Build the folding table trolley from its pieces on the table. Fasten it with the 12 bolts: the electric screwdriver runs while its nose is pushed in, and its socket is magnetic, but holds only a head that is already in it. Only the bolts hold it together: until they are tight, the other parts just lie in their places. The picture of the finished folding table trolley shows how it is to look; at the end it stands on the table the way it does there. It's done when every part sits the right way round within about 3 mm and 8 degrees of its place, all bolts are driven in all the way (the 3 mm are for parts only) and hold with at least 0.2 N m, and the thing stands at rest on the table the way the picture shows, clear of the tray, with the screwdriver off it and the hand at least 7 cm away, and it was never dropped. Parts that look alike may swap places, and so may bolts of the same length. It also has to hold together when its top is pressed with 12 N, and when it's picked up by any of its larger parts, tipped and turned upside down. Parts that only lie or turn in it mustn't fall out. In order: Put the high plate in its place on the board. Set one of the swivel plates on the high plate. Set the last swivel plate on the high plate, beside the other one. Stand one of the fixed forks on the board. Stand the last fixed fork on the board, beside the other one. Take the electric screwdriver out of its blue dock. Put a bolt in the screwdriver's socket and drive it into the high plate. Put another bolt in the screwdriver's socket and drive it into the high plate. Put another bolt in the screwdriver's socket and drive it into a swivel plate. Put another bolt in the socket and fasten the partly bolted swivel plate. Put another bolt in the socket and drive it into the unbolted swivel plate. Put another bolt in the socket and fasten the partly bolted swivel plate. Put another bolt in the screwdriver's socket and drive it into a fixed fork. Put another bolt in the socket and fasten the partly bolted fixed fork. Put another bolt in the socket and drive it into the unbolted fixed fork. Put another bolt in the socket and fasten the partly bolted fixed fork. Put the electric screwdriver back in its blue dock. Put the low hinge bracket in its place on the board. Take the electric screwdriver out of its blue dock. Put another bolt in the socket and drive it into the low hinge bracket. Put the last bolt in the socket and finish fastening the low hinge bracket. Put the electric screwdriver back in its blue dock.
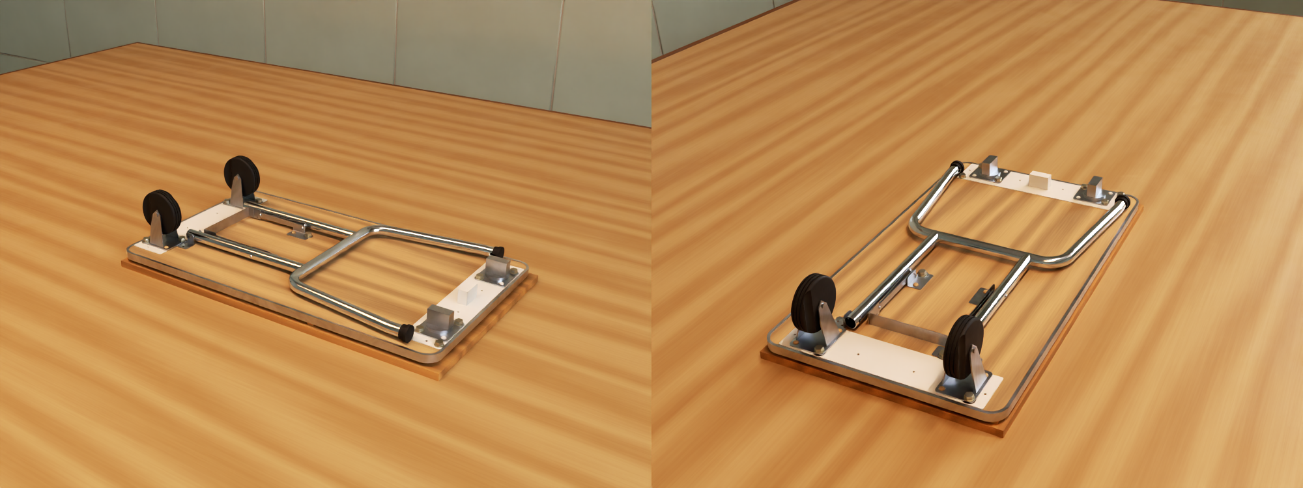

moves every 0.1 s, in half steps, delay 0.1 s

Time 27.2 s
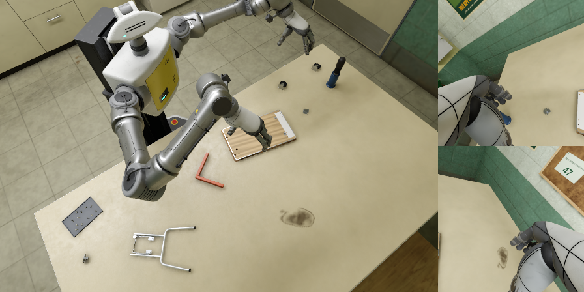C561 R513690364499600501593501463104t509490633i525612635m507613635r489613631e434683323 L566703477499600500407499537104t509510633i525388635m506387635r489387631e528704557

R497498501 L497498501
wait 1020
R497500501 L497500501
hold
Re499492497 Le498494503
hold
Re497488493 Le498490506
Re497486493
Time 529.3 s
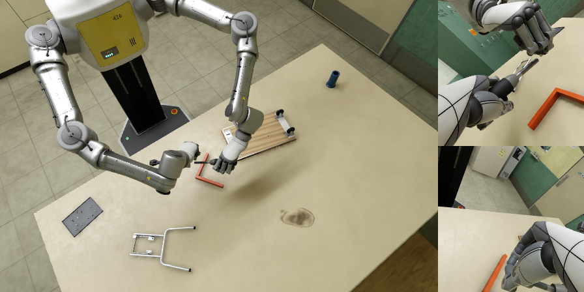C561 R456748371506600497526501597000t519545622i520557623m507547574r489545566e369691367 L494755365494597476562523575000t525420622i525415605m505440591r487450584e513676475

Rt499502499
Rt499502499
Rt499502499
Rt499502499
Rt499502499
R497498501t499502499
R499500497498496499500t499502499
R502502494498494496500t499502499
R500504493498494496500t499502499
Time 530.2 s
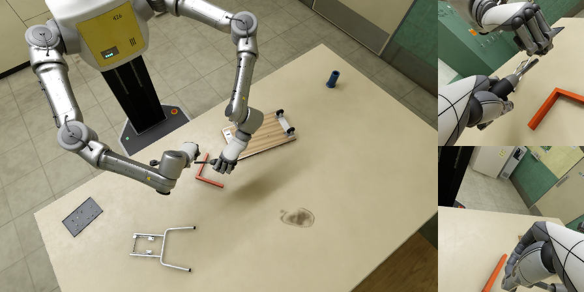C561 R457748370506600497525501597000t519545622i520557623m507547574r489545566e370690367 L494755365494597476562523575000t525420622i525415605m505440591r487450584e513676475

R500502496t499502499
R503498499498498499500t499502499
R504496500t499502499
R503496502t499502499
Rt499503499
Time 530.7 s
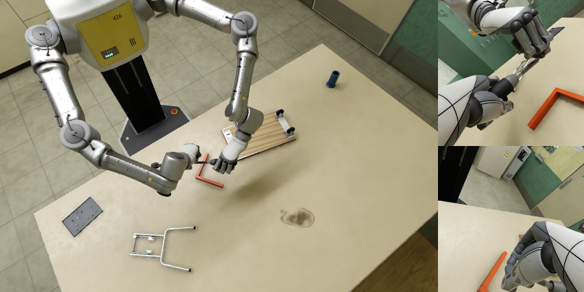C561 R458749369508600496522502598000t519545622i520557623m507547574r489545566e372690368 L494755365494597476562523575000t525420622i525415605m505440591r487450584e513676475

R499496502t499503499
R499496502t499502499
R501496503t499502499
R501496503t499502499
R501496503t499502499
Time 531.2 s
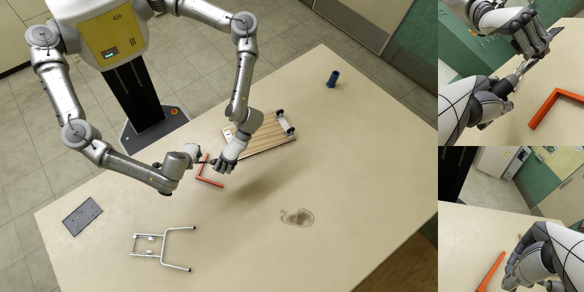C561 R459749369508600496522502598000t519545622i520557623m507547574r489545566e372690368 L494755365494597476562523575000t525420622i525415605m505440591r487450584e513676475

R501494503496500500500t499503499 L496496502504500498500
R501496503482504503500t499503499 L497494508518496497500
R500496504469508504500t499503499 L498492511531492496500
R498496506465510503500t499502499 L497490512535490494500
R497498508466510505500t499502499 L496488514535490494500i500506498
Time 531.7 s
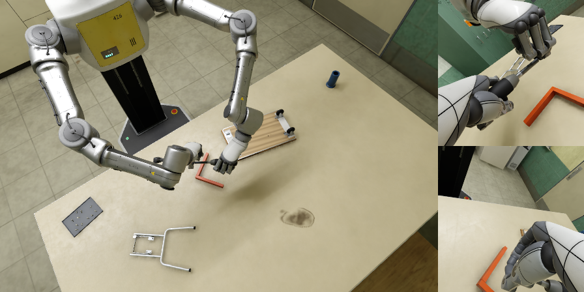C561 R460749369506598483524515596000t519545622i519557623m507547574r489545566e372687367 L495755366495599488560512579000t525420622i525415605m505440591r487451584e511670471

R498498506466508505500t499502499 L497486512535490494500
R500498507466508502500t499503499 L498488511535490494500m500502497e465474447
R500498507466510502500t499503499 L495486511535490497500
R498498506466510505500t499503499 L495484511535490497500
R498498506466508505500t499503499 L495486511537490495500
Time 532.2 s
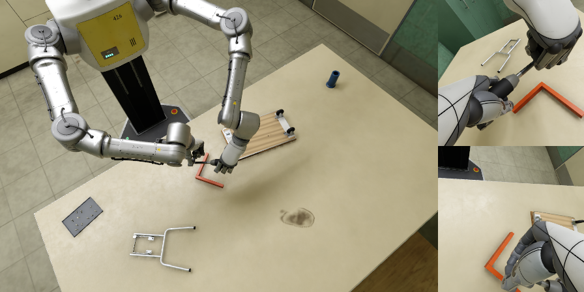C561 R460749369499588452532546583000t519545622i520557623m507547574r489545566e372677365 L495753371499598521552483584000t525420622i525415604m505440591r487451584e504661460

R499500509469508504500t499503499 L495488511532492494500
R496500507t499502499 L496488507517496496500
R493500503t499502499
R492500502500500500500t499503499
R489500502t499503499 L497496501500500500500
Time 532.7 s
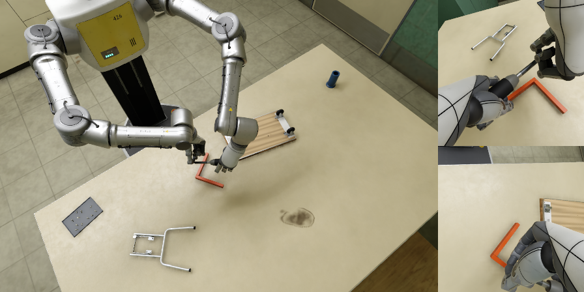C561 R459749369494576435534563570000t519545623i519557623m507547574r489545566e377671367 L495751374501591541547463581000t525420622i525415604m505440591r487451584e498659452

R489500502t499503499
R488500504t500502499i500498499
R488500504
R489500502
hold
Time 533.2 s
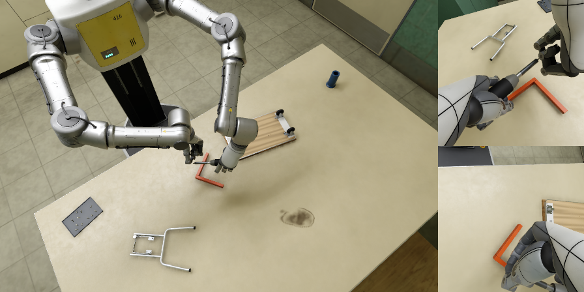C561 R457750370494576435534563570000t519546622i520557623m507547574r489545566e375671366 L495751373501591541547463580000t525420622i525415604m505440591r487451584e498660452

hold
hold
hold
hold
hold
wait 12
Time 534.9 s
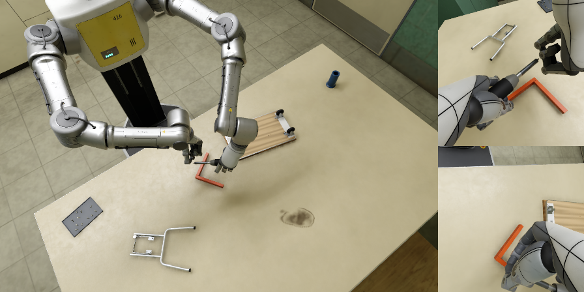C561 R456750370494576435534563570000t519546622i520557623m507547574r489545566e375671365 L495751373501591541547463580000t525420622i525415604m505440591r487451584e498660452

hold
hold
hold
hold
hold
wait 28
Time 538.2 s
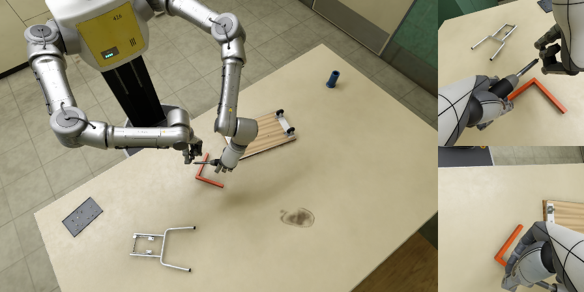C561 R456750370494576435534563570000t519546622i520557623m507547574r489545566e375671365 L495751373501591541547463580000t525420622i525415604m505440591r487451584e498660452

hold
hold
hold
hold
hold
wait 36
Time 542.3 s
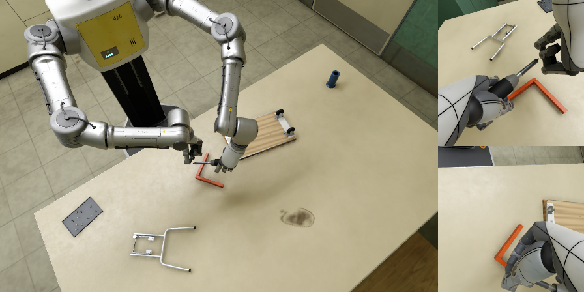C561 R456750370494576435534563570000t519546622i520557623m507547574r489545566e375671365 L495751373501591541547463580000t525420622i525415604m505440591r487451584e498660452

hold
R490494508t500501499 L509492501498500499500
R477484521t500498500i500501500m499500502r500499502 L529484499498502496500
R456474524507508500500t499495500i499504501r500499505 L542476505496510483500e494488494
R432472514523522501500t499494500i499505501m500500502r500499505 L546468513492522464500
R412476496533532500500m500500502 L542460520487530449500r500501496
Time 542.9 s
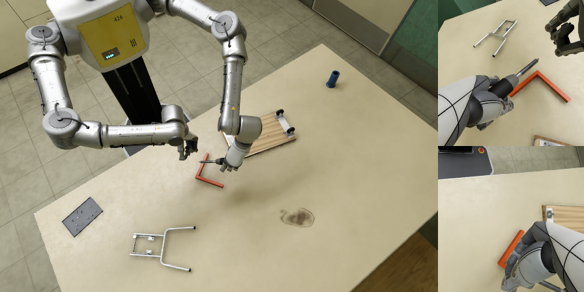C561 R450747374491579439537560571000t518543622i519559623m507547576r489544569e371669363 L503748374511591539547460579000t525420622i525415604m505440591r487451584e498658452

R402482482535536497500m500500502 L536458525483532442500
R401492473534536495500i500501500m500500502 L530464531480534442500
R407496467532534494500m500500502 L528468534477534447500
R414500467528534494500m500500502e393516493 L524478537475532453500e529464544
R419504467520532494500 L520486539475532458500e560518567
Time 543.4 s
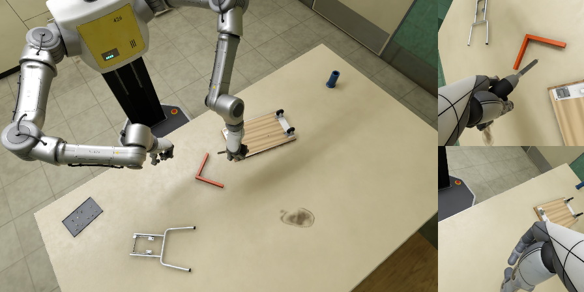C561 R425744369481594470562535570000t518540622i519562624m507547579r489544571e341673356 L515738380564575513546449572000t525420622i525415604m505440591r487452583e499634460

R422506467519530493500 L521490537473530461500
R417508466519532493500 L524496537468530461500
R410506462517534492500 L524496532466530460500
R406508461515534491500 L521506530466528464500
R405512463513534491500 L518516524469524471500i499506498
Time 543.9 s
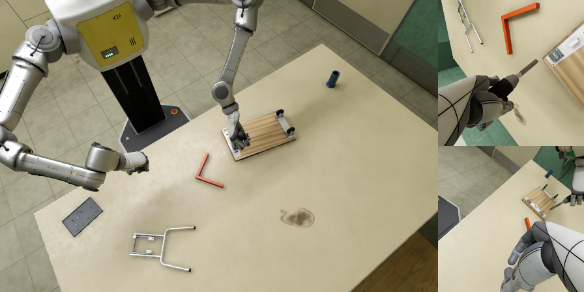C561 R402746359483598493583519552000t518540622i519562624m507547580r489544571e311675358 L521735387586544474547451574000t525420622i525415604m505440591r487452583e515644481

R407514464510534492500 L513528518480518480500
R409514463507534493500 L508538510489510488500
R409514461507534493500 L503536502
R410516459506534494500 L501528503
R410518459503536495500 L499512502
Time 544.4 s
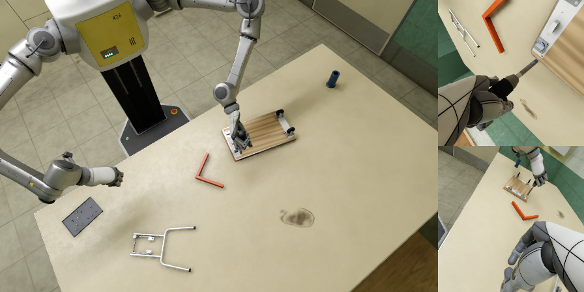C561 R377749349490599506597508524000t518540622i519562624m507547580r489544571e285674367 L524743389587529460549455575000t525419622i525415604m505440591r487452583e520662491

R410520459502536494500
R413524461500534496500
R420528465501534498500
R431532470500532500500
R441534474500530500500
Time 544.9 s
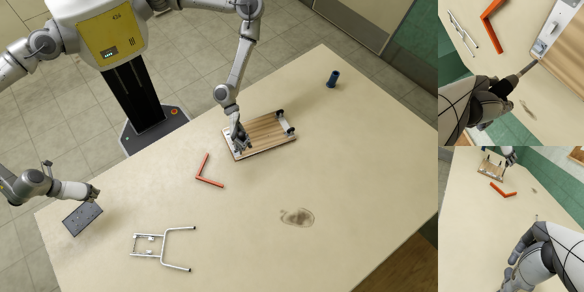C561 R355756338496599510599505491000t518540622i519562624m507547580r489544571e269671378 L523744389587528460549455575000t525419622i525415604m505440591r487452583e520663491

R457536482498524499500
R470536488497518501500
R484534495
R496530500
R501518503500500500500
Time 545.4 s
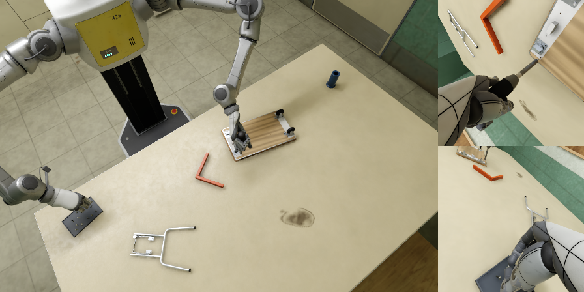C561 R346766334498599510597504475000t518540622i519562624m507547580r489544571e265674381 L523744389587528460549455575000t525419622i525415604m505440591r487452583e520663491

hold
hold
hold
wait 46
L500498504
L500500507
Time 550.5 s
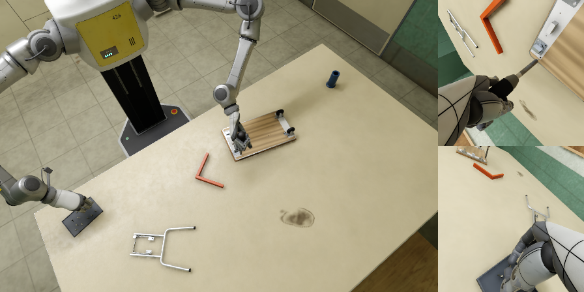C561 R346768334498599510597504475000t518540622i519562624m507547580r489544571e265675381 L523744389587528460549455575000t525419622i525415604m505440591r487452583e520663491

L500502507
L498502506
hold
L500500504
L501500503
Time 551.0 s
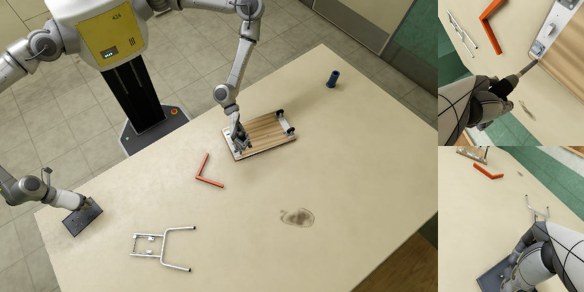C561 R346768334498599510597504475000t518540622i519562624m507547580r489544571e265675381 L523745389587528460549455575000t525419622i525415604m505440591r487452583e520664491

L501500503
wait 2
L500498504
hold
L502498504
L501498503
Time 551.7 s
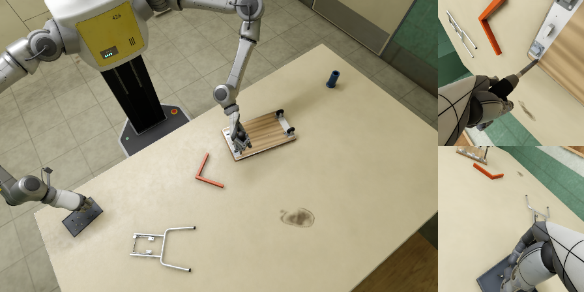C561 R346768334498599510597504475000t518540622i519562624m507547580r489544571e265675381 L523746390587528460549455575000t525419622i525415604m505440591r487452583e520664491

L497498501
L498498503
Le499496494
hold
L502496501
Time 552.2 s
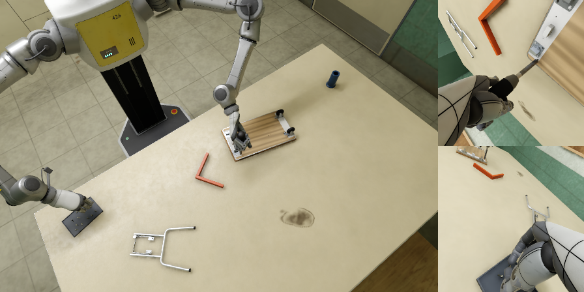C561 R346768334498599510597504475000t518540622i519562624m507547580r489544571e265675381 L523746390587528460549455575000t525419622i525415604m505440591r487452583e520664491

L499498502
L496498502
L498500503
L502500504
hold
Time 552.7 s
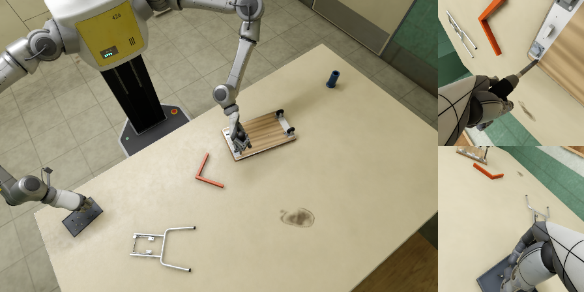C561 R346768334498599510597504475000t518540622i519562624m507547580r489544571e265675381 L523746390587528460549455575000t525419622i525415604m505440591r487452583e520664491

L501498503
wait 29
L499500502
L501502503
L501502503500500500500
L500504504
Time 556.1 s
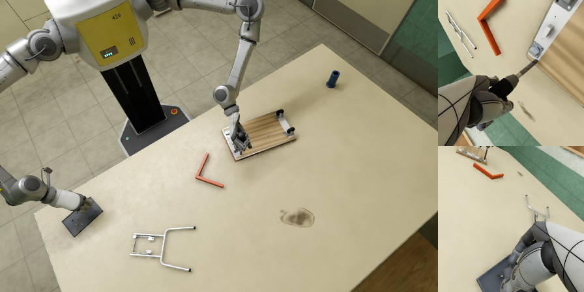C561 R346768334498599510597504475000t518540622i519562624m507547580r489544571e265675381 L523747389587528460549455575000t525419622i525415604m505440591r487452583e520665491

L500506504499500497500
L501508503m500501497
hold
hold
L502504504
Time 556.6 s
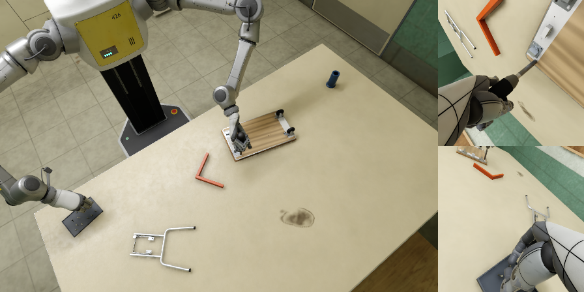C561 R346768334498599510597504475000t518540622i519562624m507547580r489544571e265675381 L523747389587528460549455575000t525419622i525415604m505440591r487452583e520666490

hold
L501504506
L500506504
hold
L499506502500500496500
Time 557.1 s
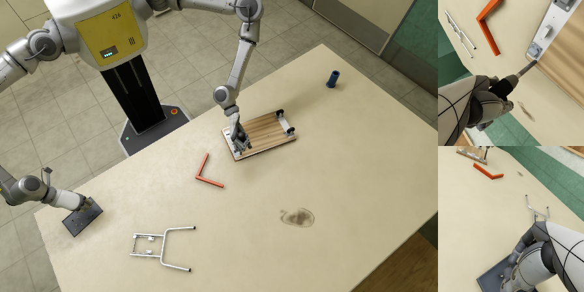C561 R346768334498599510597504475000t518540622i519562624m507547580r489544571e265675381 L523748390587528460549455575000t525419622i525415604m505440591r488452583e520666491

L502506501
hold
L503506507r500501496
hold
hold
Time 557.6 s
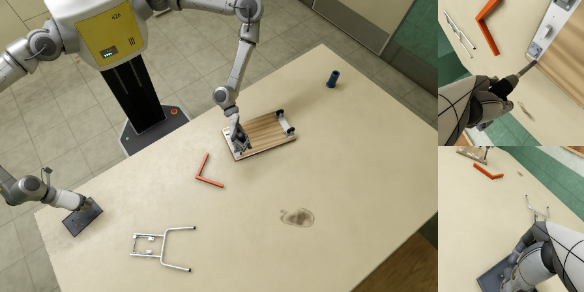C561 R346768334498599510597504475000t518540622i519562624m507547580r489544571e265675381 L523748390587528460549455575000t525419622i525415604m505440591r488452583e520666490

L501506503
hold
Lm500501497
L501506503
hold
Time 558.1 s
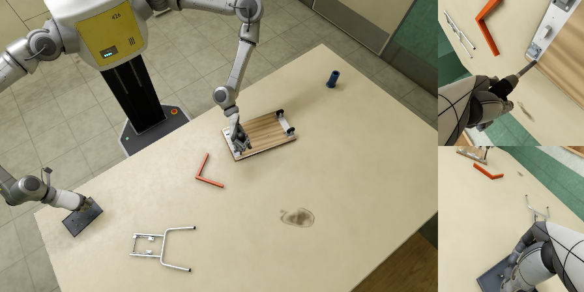C561 R346768334498599510597504475000t518540622i519562624m507547580r489544571e265675381 L523748390587528460549455575000t525419622i525415604m505441591r488453582e520666490

hold
hold
hold
L502506504
hold
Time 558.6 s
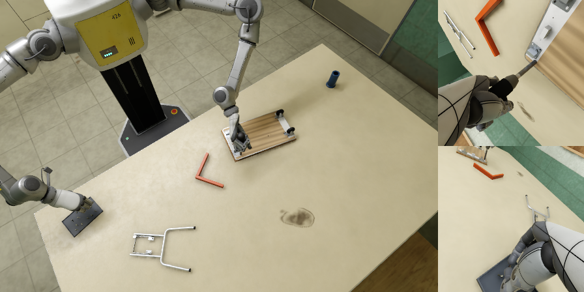C561 R346768334498599510597504475000t518540622i519562624m507547580r489544571e265675381 L523748390587528460549455575000t525419622i525415604m505441591r488453582e520666490

hold
hold
L501506503
hold
hold
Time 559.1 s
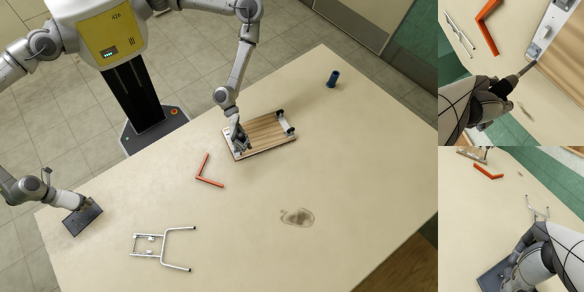C561 R346768334498599510597504475000t518540622i519562624m507547580r489544571e265675381 L523748389587528460549455575000t525419622i525415604m505441591r488453582e520667490

L502502504
L502500504500500500500
L500498504m500501497r500500496
L500498504i500506498
hold
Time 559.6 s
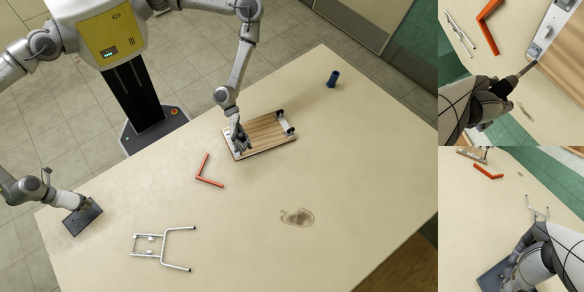C561 R346768334498599510597504475000t518540622i519562624m507547580r489544571e265675381 L523748390587529460549455575000t525420622i525415604m505441590r488453582e520666490

hold
L501504503
L501506503
L501508503499500497500
L501508503
hold
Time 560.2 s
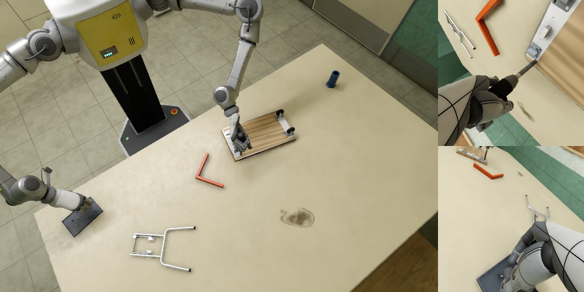C561 R346768334498599510597504475000t518540622i519562624m507547580r489544571e265675381 L523748390587528460549455575000t525419622i525415603m505441590r488453582e520666490

L500506504m500501497
Lr500500496
hold
hold
hold
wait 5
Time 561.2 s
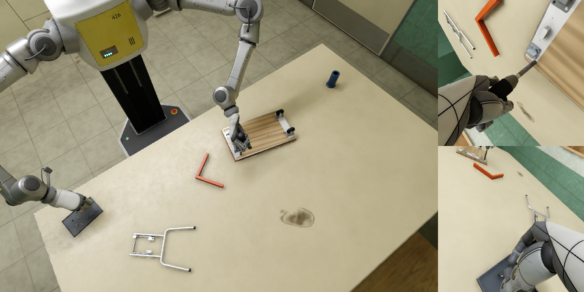C561 R346768334498599510597504475000t518540622i519562624m507547580r489544571e265675381 L523748390587528460549455575000t525419622i525415603m505442590r488454582e520667490

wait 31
R502508501 L501502503
R502528501 L499496502500500500500
R503542499500498500500 L503496507496500507500
R503544499 L513502518487500513500e509516534
R502536501 L522506526478500519500i500506498
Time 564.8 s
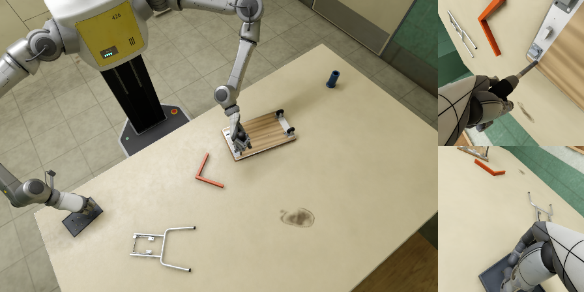C561 R346775333498599511597504475000t518540622i519562624m507547580r489544571e266680381 L524748390586530460550458576000t525420622i525415603m505442590r488454582e520666492

R500526504 L526510531473500523500
R501514503 L527514532471500527500
R501506503 L526518531470502528500e500560571
Rt500502500i500497500 L525520528471502527500
Rt500504500i500496500 L522520526473500523500
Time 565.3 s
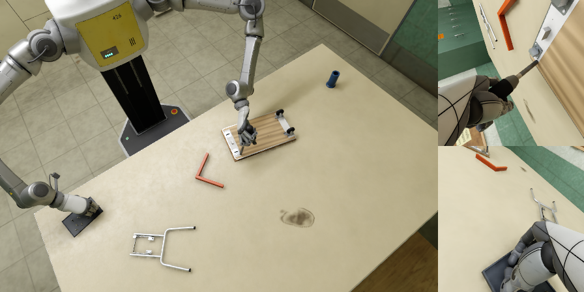C561 R346780333498599511597504475000t518540622i519562624m507547580r489544571e268685381 L530753397578538451556490582000t525419622i525416603m505442590r488454582e522678510

Ri501495500 L516516520481500519500
Rt501504500i501496500 L508504510
Rt500501500i500499500 L502492504496500502500
Rt500503499i500498499m500500498r500500498 L501484503
Ri500498499m500500497r500500497 L501486503
